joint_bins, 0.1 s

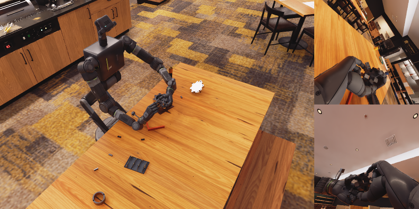R joints 28 4 -2 56 142 -72 -99, 560 -80 198, 36 93 8, 20 -17 97, 44, tips 15 6 125, 15 87 125, 6 44 74, -10 40 66, -21 39 60. L joints 55 20 -61 63 134 -39 18, 567 -59 200, -34 -94 1, -91 33 26, 33, tips 15 -14 124, 15 -78 126, 6 -45 63, -10 -43 56, -22 -42 51. Torso joints 302. Base. Camera 1277 -1152 1383, -42 61 -67, 84 55 -2

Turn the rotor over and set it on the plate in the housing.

128 128 128 128 128 128 128 116 128 128 128 128 127 128 128 128 128 128 128 128 128 128 128 128 128 128 128 128 128 128 47 128 128 128 128 128 128 128 128 128 128 128 128 128 128 128 128 128 128 128
